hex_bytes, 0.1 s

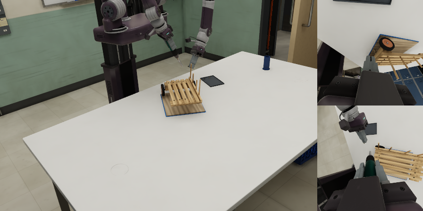R 32 495 1619, 37 88 30, 47 10 -88, 31. L 147 661 1726, -43 84 -33, 25 -25 -94, 2. Base. Camera 794, -4 47 88, 100 8 0

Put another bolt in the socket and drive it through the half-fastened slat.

7F07D27DB80B8B77C0C7479780D7F87ED7B169DF5A800800800
